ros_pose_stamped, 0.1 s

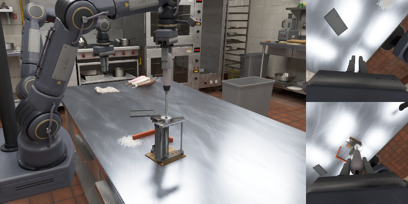R 494 -233 375, 0 0 -100, -72 -69 0, 35. L 433 329 276, 0 0 -100, -87 -50 0, 10. Base. Camera 34 -1049 529, 42 86 -30, 90 -45 0
right_pose: {position: {x: 0.4937, y: -0.2327, z: 0.3751}, orientation: {x: 0.920, y: -0.392, z: 0.000, w: 0.001}}
right_gripper: {position: 0.0348}
left_pose: {position: {x: 0.4334, y: 0.3290, z: 0.2758}, orientation: {x: -0.865, y: 0.502, z: -0.001, w: 0.000}}
left_gripper: {position: 0.0102}
base: {forward: 0.0000, left: 0.0000, turn_left: 0.000}

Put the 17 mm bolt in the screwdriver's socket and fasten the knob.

right_pose: {position: {x: 0.4923, y: -0.2309, z: 0.3749}, orientation: {x: 0.920, y: -0.392, z: 0.001, w: 0.001}}
right_gripper: {position: 0.0248}
left_pose: {position: {x: 0.4331, y: 0.3291, z: 0.2757}, orientation: {x: -0.865, y: 0.502, z: -0.001, w: 0.000}}
